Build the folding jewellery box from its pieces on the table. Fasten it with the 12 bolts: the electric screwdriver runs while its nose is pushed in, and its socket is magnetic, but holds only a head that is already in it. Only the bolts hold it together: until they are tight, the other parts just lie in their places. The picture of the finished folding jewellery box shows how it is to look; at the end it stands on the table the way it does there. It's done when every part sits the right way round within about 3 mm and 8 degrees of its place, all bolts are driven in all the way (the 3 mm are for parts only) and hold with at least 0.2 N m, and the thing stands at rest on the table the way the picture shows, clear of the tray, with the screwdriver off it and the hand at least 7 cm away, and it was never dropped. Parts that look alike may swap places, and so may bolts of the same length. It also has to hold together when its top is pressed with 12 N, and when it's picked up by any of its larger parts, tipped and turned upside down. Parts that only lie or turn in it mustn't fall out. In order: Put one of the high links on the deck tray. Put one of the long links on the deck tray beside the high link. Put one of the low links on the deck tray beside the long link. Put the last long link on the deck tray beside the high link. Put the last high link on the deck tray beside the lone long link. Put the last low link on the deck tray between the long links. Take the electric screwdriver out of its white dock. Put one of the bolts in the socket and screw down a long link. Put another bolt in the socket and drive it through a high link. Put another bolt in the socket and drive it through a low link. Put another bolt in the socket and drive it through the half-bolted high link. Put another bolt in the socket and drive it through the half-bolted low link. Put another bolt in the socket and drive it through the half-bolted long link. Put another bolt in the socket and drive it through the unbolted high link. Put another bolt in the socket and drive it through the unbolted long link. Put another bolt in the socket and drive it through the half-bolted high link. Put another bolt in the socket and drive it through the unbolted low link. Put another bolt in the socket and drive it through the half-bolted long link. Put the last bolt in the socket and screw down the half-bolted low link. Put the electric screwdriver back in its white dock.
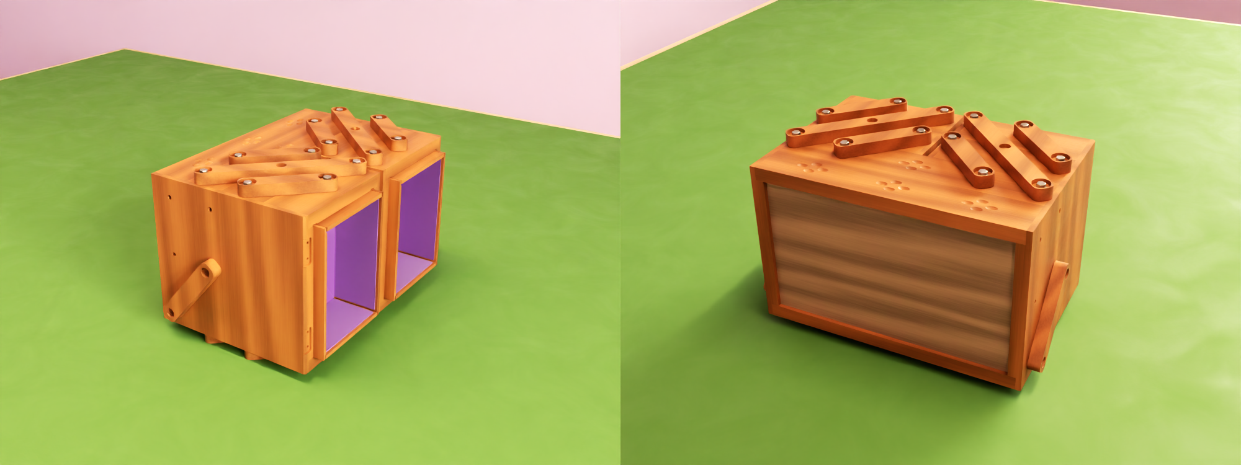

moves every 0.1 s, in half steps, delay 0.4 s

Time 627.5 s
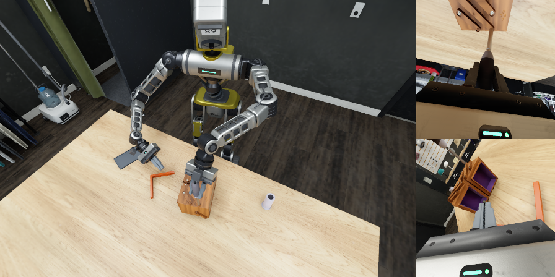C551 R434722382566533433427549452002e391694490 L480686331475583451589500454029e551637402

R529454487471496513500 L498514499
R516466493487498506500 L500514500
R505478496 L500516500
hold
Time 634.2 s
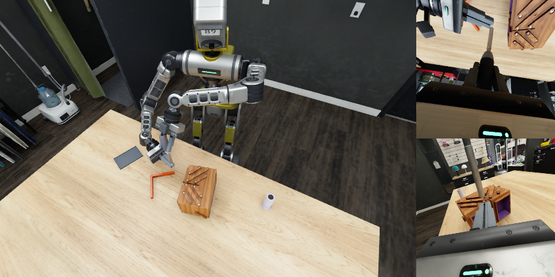C551 R449707377570509429429500429002e402704488 L447671375469584455582499443029e536623407

R500488500
R501486498
R501484498
R501486498
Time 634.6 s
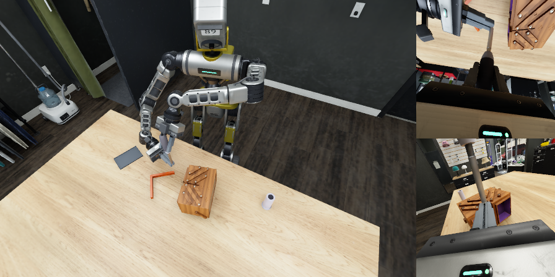C551 R450704378570509429429500430002e401703488 L447671375469584455582499443029e536623407

R500486500
hold
L499510502502502501500
R500498500
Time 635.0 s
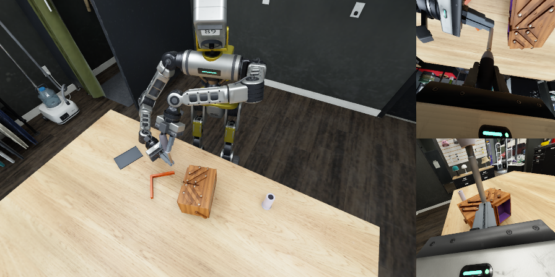C551 R450703377570510429429500430002e400702487 L447670375469584455582499443029e536622407

R503502499
R503504499
R500508500 L499508502
R500506500
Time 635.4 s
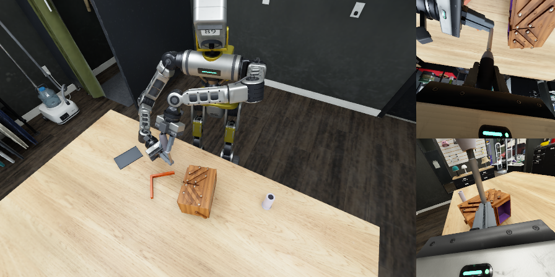C551 R449702377570509429429500430002e399701487 L447670375469584455582499443029e536622407

hold
hold
hold
hold
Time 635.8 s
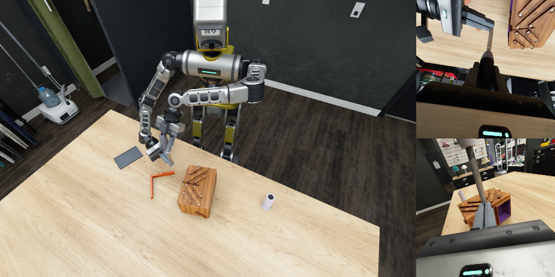C551 R450703377570509429429500430001e400702487 L447671375469584455582500443029e536622407

hold
hold
hold
hold
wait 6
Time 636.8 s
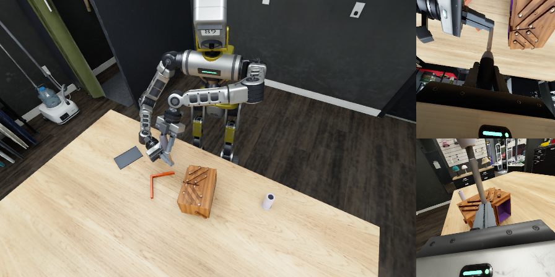C551 R450704377570509429429500429001e401702487 L447671375469584455582499442029e536623407

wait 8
R500498500498500499515
R500498500498500499512
R501498498500500500500
hold
hold
R499504502
hold
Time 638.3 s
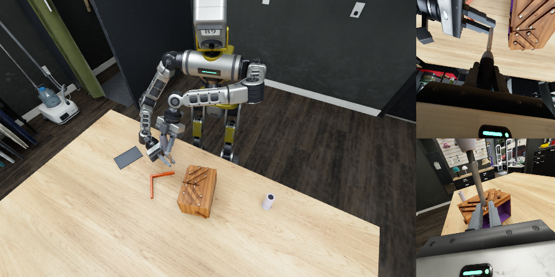C551 R450703377570508429429500429013e401703487 L447672376469584455582500442029e536623407

R496504507 L500488500
R489506514500500500515 L503478499
R474502524 L506464490500498500500
R458498535500500500538 L515452472
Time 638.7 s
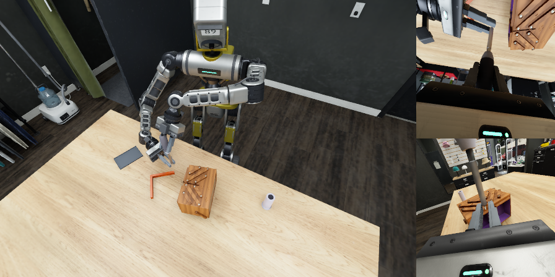C551 R450704377570508429429500429013e401703487 L447672376469584455582500442029e536623407

R445484537 L528458449499498502500
R442470535 L540476430499496502500
R447464526 L545494417498496499500
R455468517 L547506414498496499500
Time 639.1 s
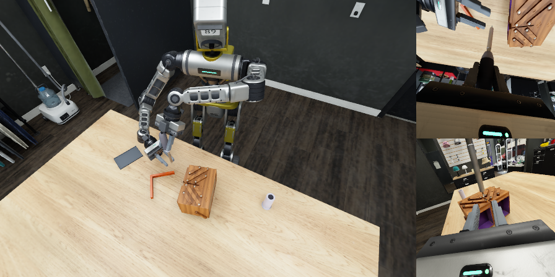C551 R445704381570508429429500430042e400703491 L448666374469584455582500443029e536621407

R467476508 L546516416500494500500
R481484505 L541524420
R489490503 L537534424499496502500
L533542429497496501500
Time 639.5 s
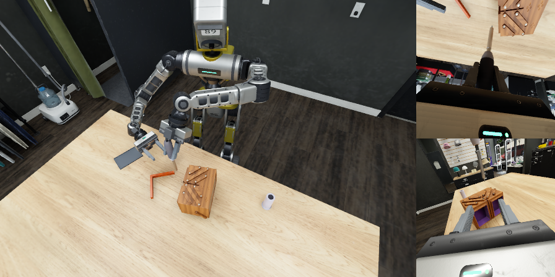C551 R433698388570509429429500430055e393698498 L457662358470584454584500445029e541622406

L527546444498496499500
L517548464
L508540484
L505526496
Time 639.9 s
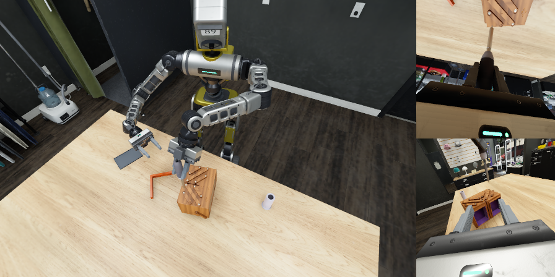C551 R429695389570509429429500429055e391696500 L466669340471583453585501448029e543628404

L502512501
hold
hold
hold
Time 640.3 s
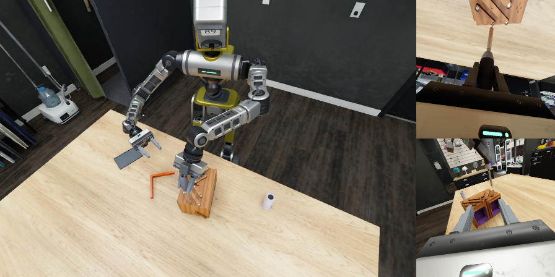C551 R429695389570508429429500429055e391696500 L470678333472583452586500449029e543634403

hold
hold
hold
hold
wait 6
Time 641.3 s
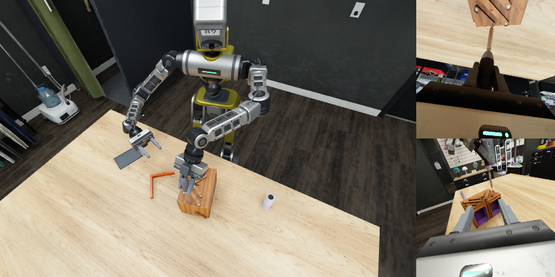C551 R429695389570508429429500429055e391696500 L470679334472583452586500449029e543635403

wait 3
L500502500
L502506501
L502510501
L502512501
L500512500
L499508497
L499504497
L498504496
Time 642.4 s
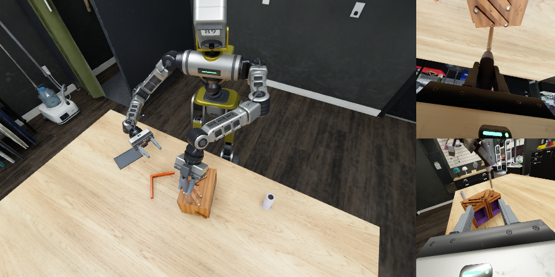C551 R429695389570508429429500429055e391696500 L470681334472583452586500449029e543635403

L498504496
L498500496
L499496497
L501498498
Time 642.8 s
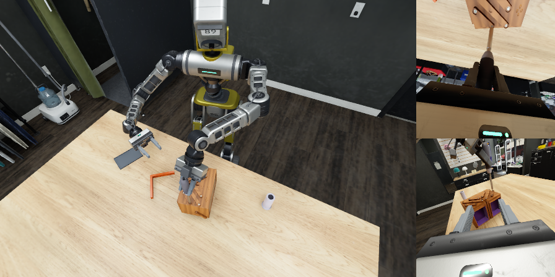C551 R429695389570508429429500429055e391696500 L470683333472583452586500449029e543636402

L500502500
L502504501
L503502502
L502500501
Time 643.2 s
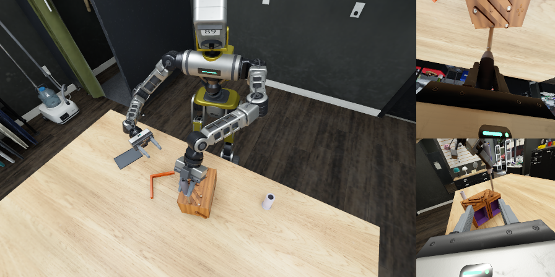C551 R429695389570508429429500429055e391696500 L469683333472584453586500449029e542637403

hold
hold
hold
hold
